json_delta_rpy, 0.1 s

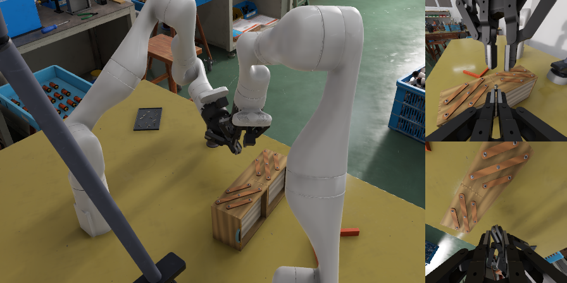R 386 71 240, 10 27 -96, -72 68 11, 20. L 409 114 183, -32 -88 -35, -94 34 -1, 2. Camera -348 -544 945, 57 56 -60, 68 -73 -4

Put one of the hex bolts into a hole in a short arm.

{"right": {"position": {"x": 1.4, "y": 1.1, "z": 2.4}, "rotation": {"roll": -0.1, "pitch": -1.6, "yaw": 3.8}, "grip": 0.23}, "left": {"grip": 0.04}}
